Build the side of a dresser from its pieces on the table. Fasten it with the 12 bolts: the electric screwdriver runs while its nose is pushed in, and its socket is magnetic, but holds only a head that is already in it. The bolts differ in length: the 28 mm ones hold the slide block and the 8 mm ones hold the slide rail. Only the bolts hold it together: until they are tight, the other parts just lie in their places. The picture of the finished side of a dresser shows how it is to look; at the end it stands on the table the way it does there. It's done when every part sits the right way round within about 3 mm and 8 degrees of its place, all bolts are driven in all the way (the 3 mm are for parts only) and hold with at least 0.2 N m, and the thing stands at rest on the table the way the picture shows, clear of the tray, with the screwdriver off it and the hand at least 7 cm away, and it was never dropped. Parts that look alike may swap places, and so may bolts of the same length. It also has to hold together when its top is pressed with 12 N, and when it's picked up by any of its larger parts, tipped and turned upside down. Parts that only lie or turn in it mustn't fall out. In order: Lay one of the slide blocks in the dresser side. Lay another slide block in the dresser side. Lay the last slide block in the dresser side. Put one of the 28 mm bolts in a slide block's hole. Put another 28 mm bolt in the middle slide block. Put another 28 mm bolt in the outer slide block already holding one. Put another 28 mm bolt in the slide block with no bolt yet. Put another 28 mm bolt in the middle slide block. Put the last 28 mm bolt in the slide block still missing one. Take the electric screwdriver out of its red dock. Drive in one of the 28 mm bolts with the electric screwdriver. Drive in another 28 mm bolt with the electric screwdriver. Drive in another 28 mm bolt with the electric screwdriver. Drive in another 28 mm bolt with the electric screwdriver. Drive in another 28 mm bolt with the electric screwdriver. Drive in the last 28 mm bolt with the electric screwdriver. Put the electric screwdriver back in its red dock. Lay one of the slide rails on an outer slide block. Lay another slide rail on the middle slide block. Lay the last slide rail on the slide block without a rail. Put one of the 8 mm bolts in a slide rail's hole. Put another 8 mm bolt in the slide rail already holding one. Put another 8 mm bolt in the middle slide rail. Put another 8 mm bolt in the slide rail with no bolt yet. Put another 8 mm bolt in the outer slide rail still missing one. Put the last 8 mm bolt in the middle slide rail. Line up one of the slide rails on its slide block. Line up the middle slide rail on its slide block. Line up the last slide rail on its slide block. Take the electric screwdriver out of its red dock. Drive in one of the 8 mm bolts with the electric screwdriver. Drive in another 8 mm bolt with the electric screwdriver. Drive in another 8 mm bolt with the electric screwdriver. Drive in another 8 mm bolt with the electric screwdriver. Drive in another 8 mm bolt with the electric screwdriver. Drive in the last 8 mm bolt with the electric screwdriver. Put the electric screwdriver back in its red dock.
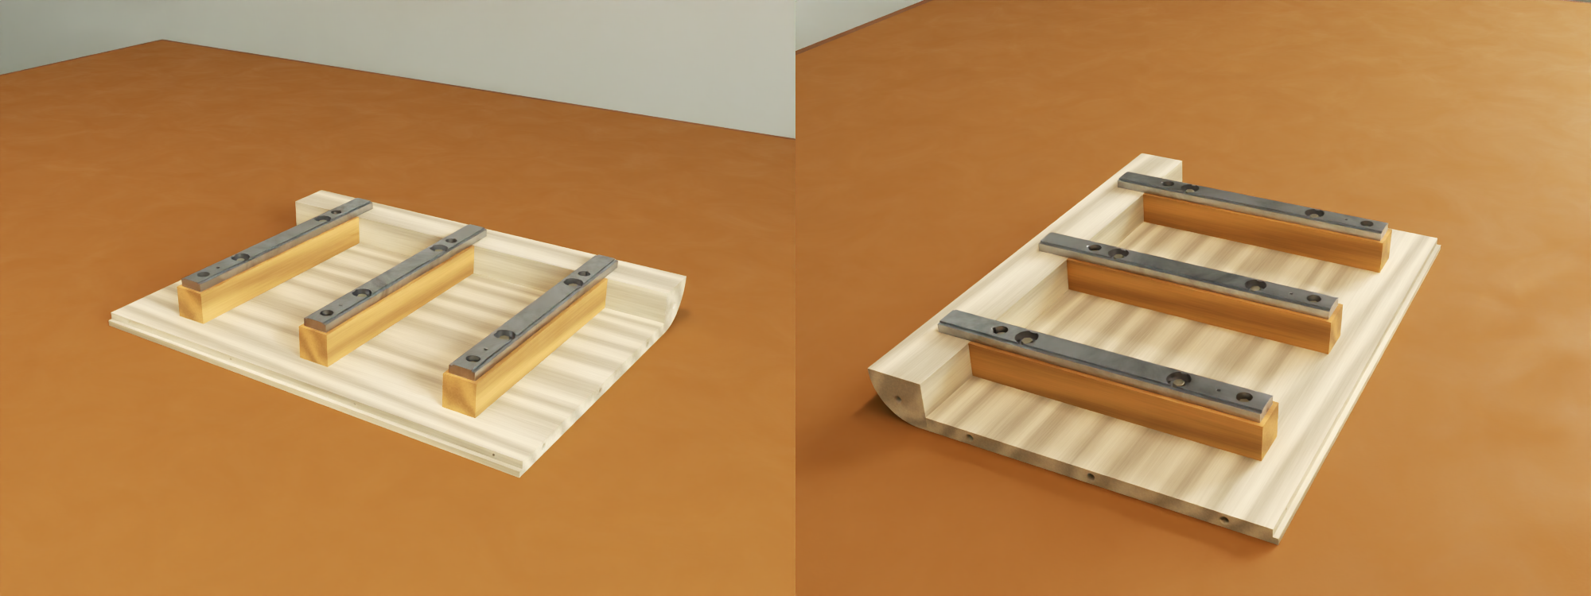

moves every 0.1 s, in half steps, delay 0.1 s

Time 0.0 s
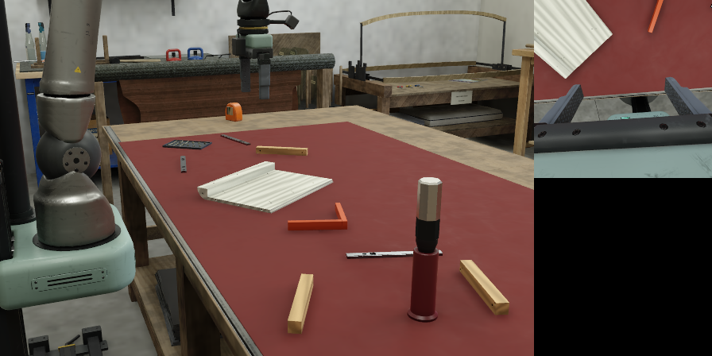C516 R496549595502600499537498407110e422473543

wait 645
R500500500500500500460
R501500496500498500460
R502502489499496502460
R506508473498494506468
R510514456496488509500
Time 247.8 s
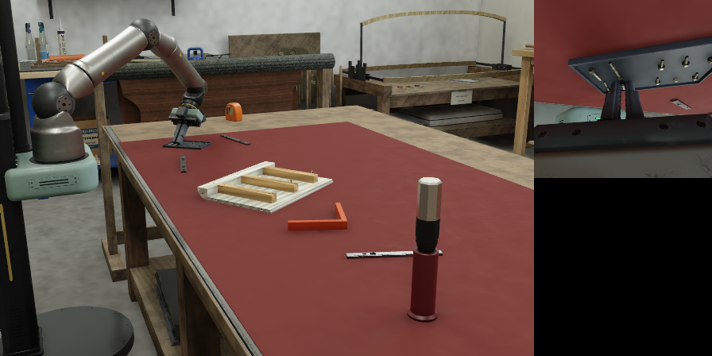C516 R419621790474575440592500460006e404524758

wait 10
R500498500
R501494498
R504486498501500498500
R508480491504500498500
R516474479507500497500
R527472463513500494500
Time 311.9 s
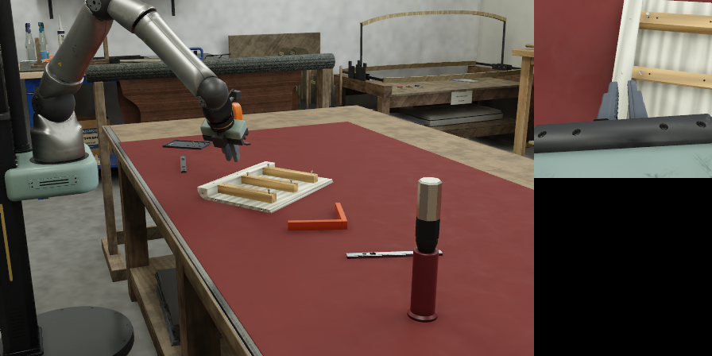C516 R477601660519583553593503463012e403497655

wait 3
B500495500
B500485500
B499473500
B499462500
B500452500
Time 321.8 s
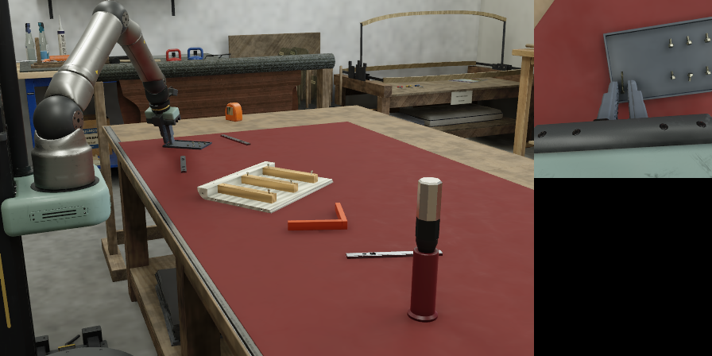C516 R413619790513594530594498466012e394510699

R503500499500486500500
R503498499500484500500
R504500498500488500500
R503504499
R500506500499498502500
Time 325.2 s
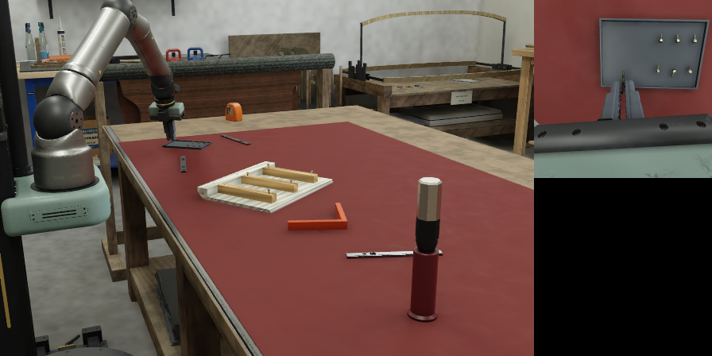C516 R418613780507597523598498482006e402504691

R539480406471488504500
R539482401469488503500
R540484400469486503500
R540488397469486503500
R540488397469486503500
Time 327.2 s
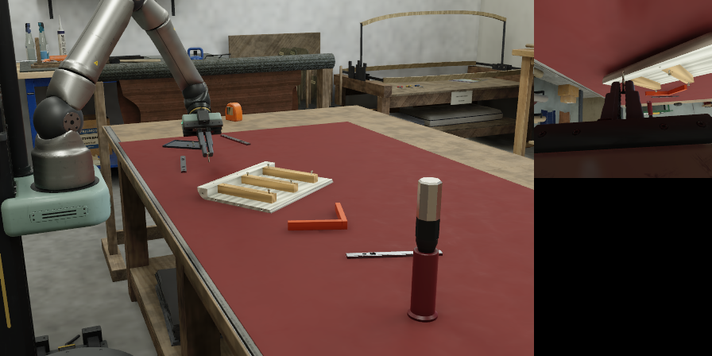C516 R460604669525564427594501533006e412494673

R538506403473486489500
R535512411476488489500
R529516423478490490500
R523518443484492492500
R516520465492494494500
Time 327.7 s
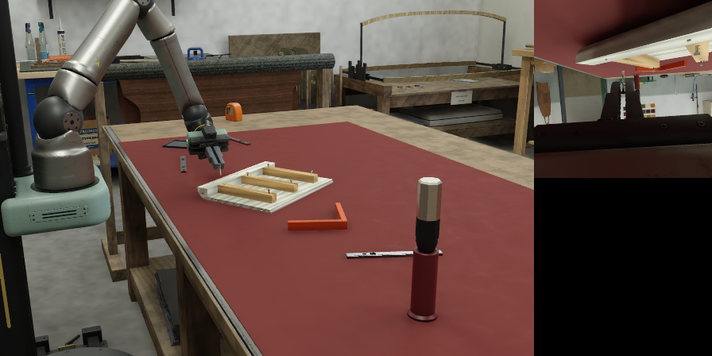C516 R469607644538543418590502543006e417499677

R508516481497496498500
R503508492498498499500
R501504498
hold
hold
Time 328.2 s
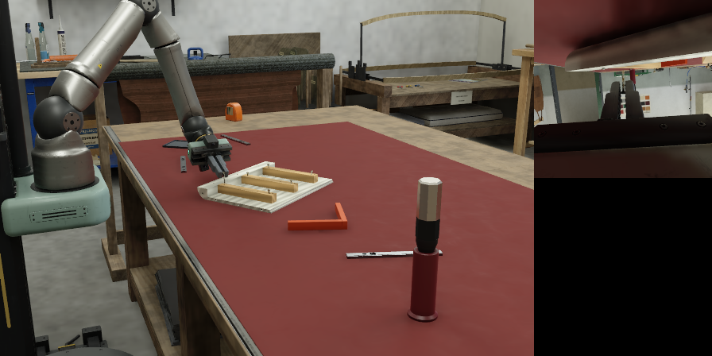C516 R471610641541539418589501545006e418502679

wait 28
R500500500499500502500
R498500499498500506500
R500502500497500508500
R500504500497500508500
R500506500498500506500
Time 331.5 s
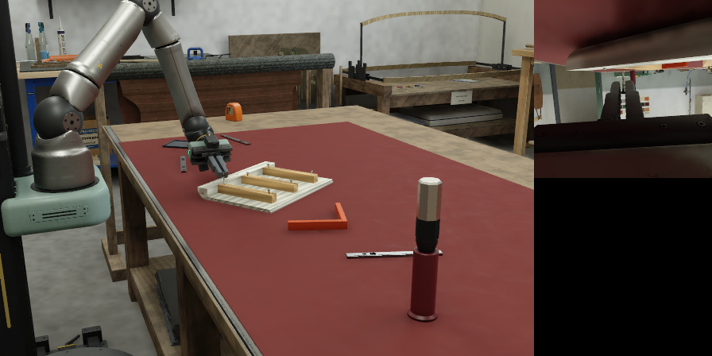C516 R471610641539540417589506545006e419502678

R500506500
R502508501
R500510500
R500510500
R500508500
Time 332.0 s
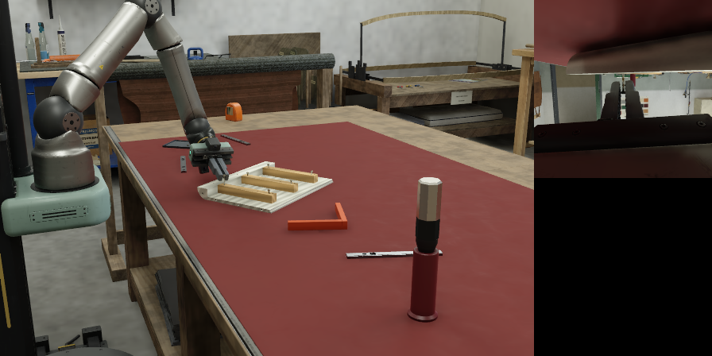C516 R471612641539540417589508545006e421504679

R500506500
hold
hold
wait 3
R500500500500500500514
R500500500500500500506
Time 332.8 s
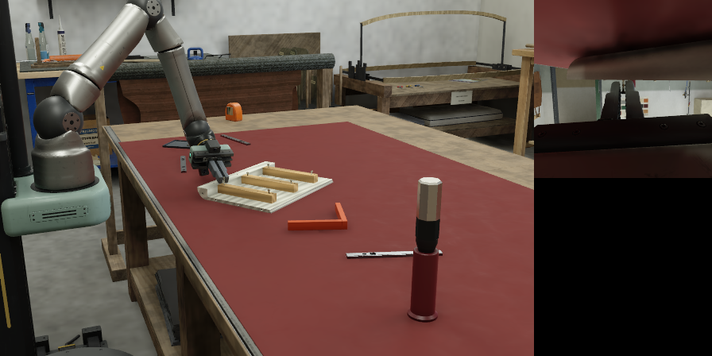C516 R471613641539540417589508545006e421504680

hold
hold
R500498500500500500506
R500494500
R500492500
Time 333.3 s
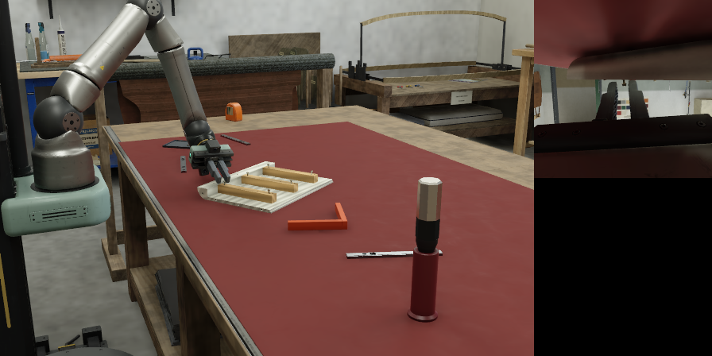C516 R471613641539540417589508545018e421504679

R500490500
R500490500
hold
hold
hold
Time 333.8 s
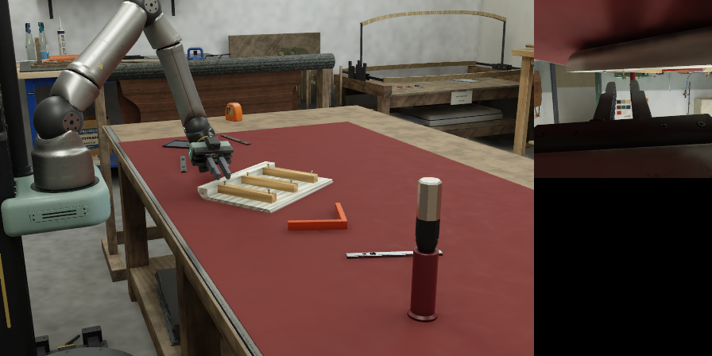C516 R471611641539540417589508545018e420503678

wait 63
R501496498
R503488495502502501500
R509476489505506503500
R517464482511512505500
R525454473518518505500
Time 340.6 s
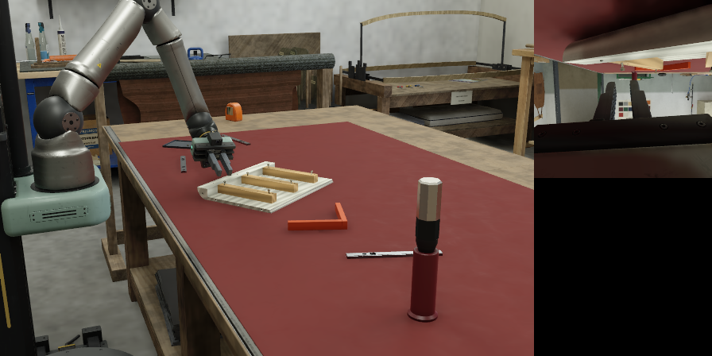C516 R473606639534545417591508541018e419498673

R530450465522522507538
R534450460524524507500
R538452458526526505500
R538456458526526505500
R537460459527526503500
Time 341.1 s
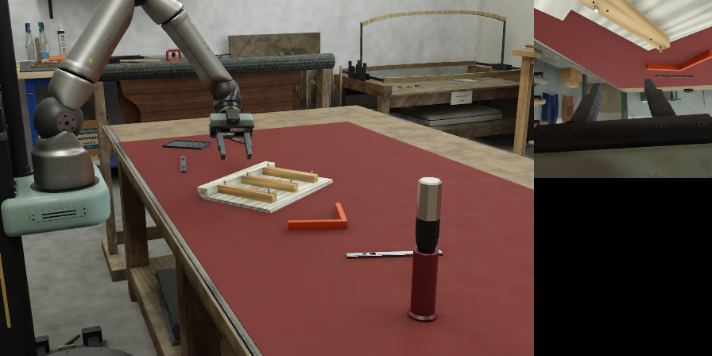C516 R482592629512565425598506521056e419488654

R537462459528526502500
R538462458528526502500
R539464456527524499500
R537466455526524498500
R536468457527526496500
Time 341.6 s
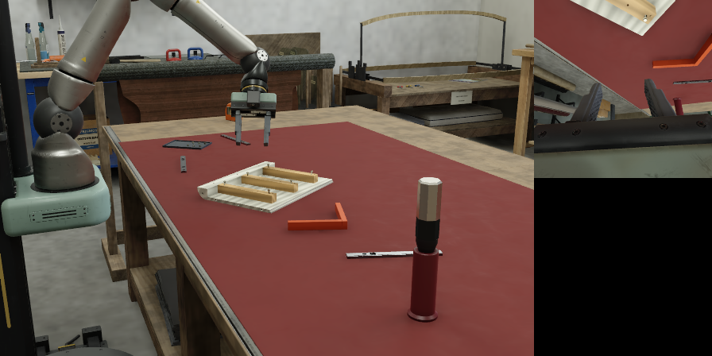C516 R493582618496582443600504498056e422486642

R538472458527526496500
R538472458528526494500
R538476458528524494500
R538480458527524492500
R534486463523522491500
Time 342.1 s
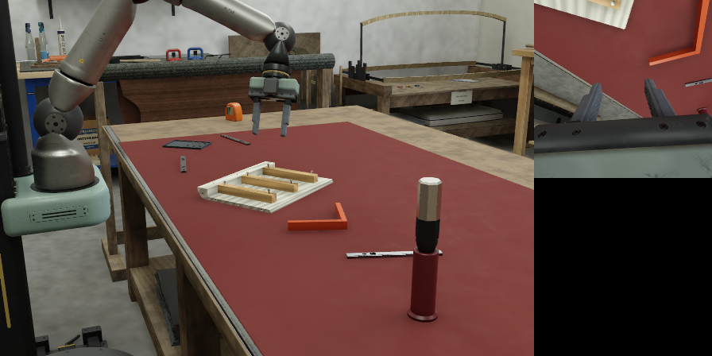C516 R503575607490594468597502474056e427488631

R528492468519520493500
R520496477514514493500
R513500484508508496500
R506500494504504498500
hold
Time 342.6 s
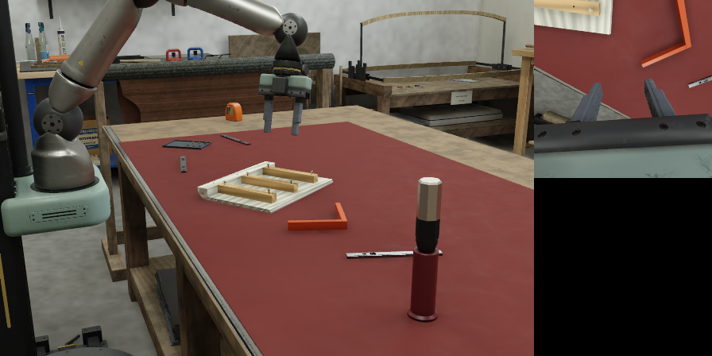C516 R509573601491598481593501463056e431490626

hold
hold
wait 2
B500497500
B500490500
B500480500
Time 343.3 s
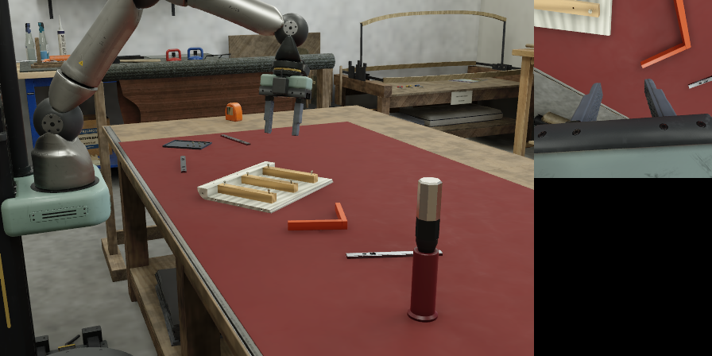C516 R509573601492598481593501463056e431490624

B500471500
B500463500
B499455500
R501500498 B499448500
B500442500
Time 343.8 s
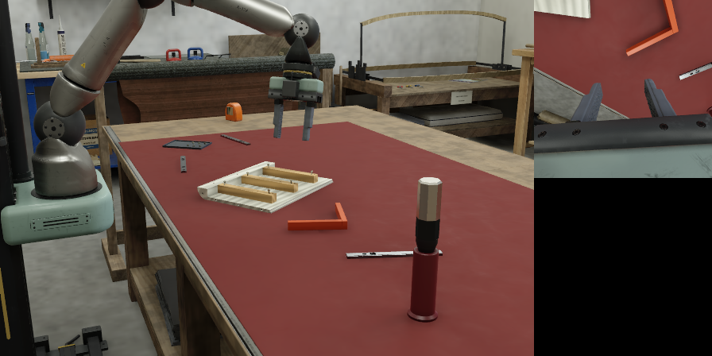C516 R516573583492598481593501463056e439490604

B500438500
B499435500
B499433500
B500431501
R500500500 B500431501
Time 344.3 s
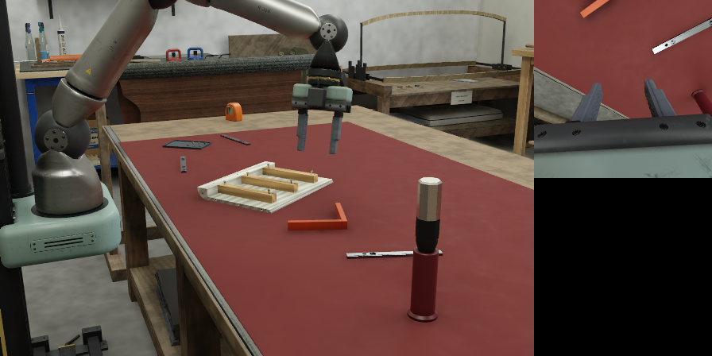C516 R528573550492598481593501463056e452490570

B499433500
B499437500
B500441500
B500446500
B499452500
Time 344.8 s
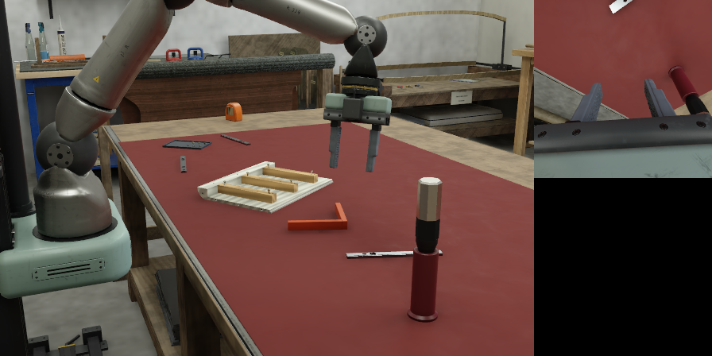C516 R541573517491598481593501464056e464490538

B499460500
B500468500
B500476500
B500485500
hold
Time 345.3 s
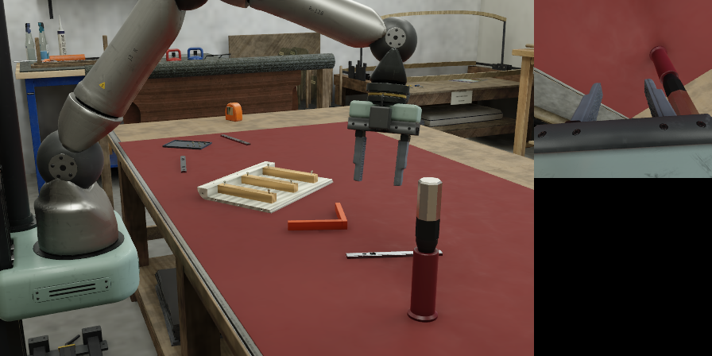C516 R547573499491598481593501464056e469490523

hold
hold
hold
hold
hold
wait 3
